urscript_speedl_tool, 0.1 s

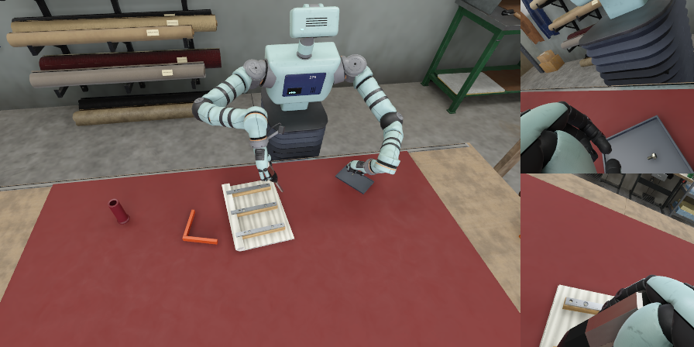R 43 763 679, 33 93 15, -19 22 -96, 26, tips 12 18 105, 19 58 106, 4 56 105. L 429 925 828, 14 96 24, 87 0 -50, 2, tips 15 -29 91, 15 -51 92, 6 -37 62. Base. Camera 981, 1 75 66, 100 -1 0

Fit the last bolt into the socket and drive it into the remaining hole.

speedl(in_tool([-0.007, 0.019, 0.024, 0.29, 0.29, 0.56]), a=5) # right
rq_move(218) # right
set_thumb([0.000, 0.000, 0.000]) # right
set_index([0.000, 0.000, 0.000]) # right
set_middle([0.000, 0.000, 0.000]) # right
speedl(in_tool([0.000, 0.000, 0.000, 0.00, 0.00, 0.00]), a=5) # left
rq_move(248) # left
set_thumb([0.000, 0.000, 0.000]) # left
set_index([0.000, 0.000, 0.000]) # left
set_middle([0.000, 0.000, 0.000]) # left
set_base([0.000, 0.000, 0.00])
